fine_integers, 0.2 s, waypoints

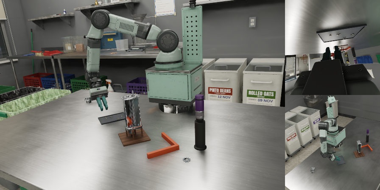R 272 -300 65, 43 63 -65, -83 56 0, 16. Camera 1164 505 480, -81 -50 -29, -50 86 -9
27180,-30035,6501,-10887,20665,5006,1587

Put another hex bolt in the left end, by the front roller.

27339,-30156,4500,-10879,20664,5023,1587
